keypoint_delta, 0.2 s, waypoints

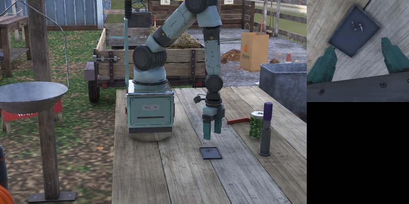R 244 606 1576, 0 100 0, 60 0 80, 80. Camera 694, 0 28 96, 100 0 0

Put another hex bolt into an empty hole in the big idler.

R491518499498500501502500498
